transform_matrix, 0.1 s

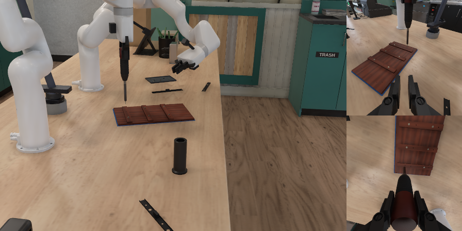R 301 24 257, 0 0 -100, 41 -91 0, 34. L 502 240 147, -60 -72 -35, -77 64 0, 14. Camera 629 -1479 593, -8 93 -37, 100 9 2
right matrix: 0.914 0.406 -0.003 0.301 0.406 -0.914 0.000 0.024 -0.003 -0.001 -1.000 0.257; gripper: 0.034
left matrix: -0.227 -0.771 -0.596 0.502 -0.269 0.637 -0.722 0.240 0.936 -0.003 -0.352 0.147; gripper: 0.014

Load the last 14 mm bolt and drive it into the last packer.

right matrix: 0.914 0.406 -0.004 0.300 0.406 -0.914 -0.002 0.023 -0.004 0.000 -1.000 0.254; gripper: 0.000
left matrix: -0.228 -0.771 -0.595 0.502 -0.271 0.637 -0.721 0.240 0.935 -0.003 -0.354 0.147
